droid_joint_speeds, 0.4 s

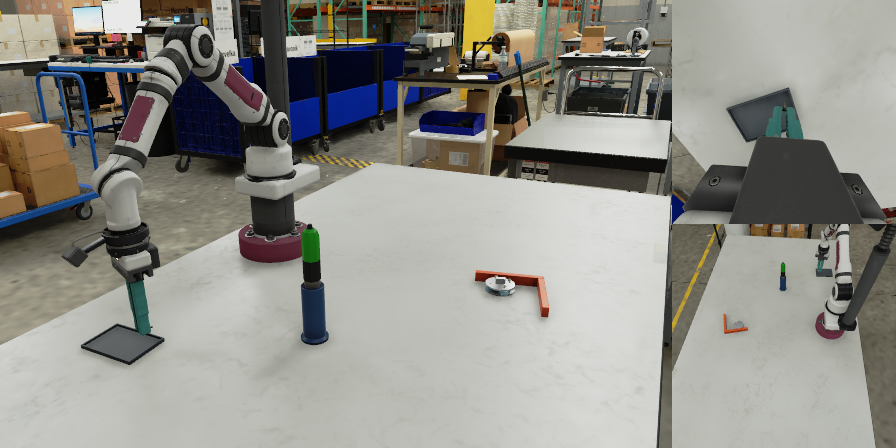R joints 82 47 91 -12 49 -165, 60 -444 42, 0 0 -100, 94 -34 0, 6. Camera 748 -943 504, -49 80 -35, 86 51 -3

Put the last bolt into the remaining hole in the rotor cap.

[-0.27, -0.12, -0.17, 0.16, 0.56, 0.84, 1.00]
